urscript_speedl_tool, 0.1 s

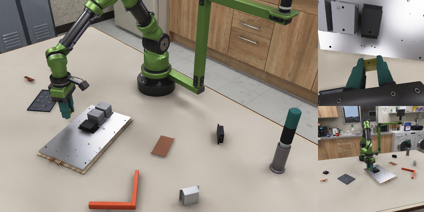R -333 683 900, -1 100 1, -15 0 -99, 26. Camera 757, 0 59 81, 100 0 0

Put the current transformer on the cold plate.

speedl(in_tool([0.048, -0.013, 0.034, 0.00, 0.00, 0.66]), a=5)
rq_move(253)
